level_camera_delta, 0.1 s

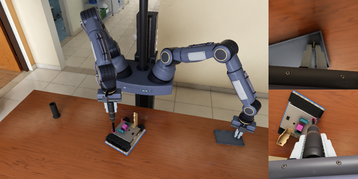R -125 687 700, 0 100 0, -100 0 -2, 32. L 576 900 696, 0 100 0, 87 0 -49, 6. Base. Camera 915, -1 62 78, 100 1 0

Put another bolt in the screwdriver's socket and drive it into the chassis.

R500502501500500500468 L500500500500500500494 B500500500
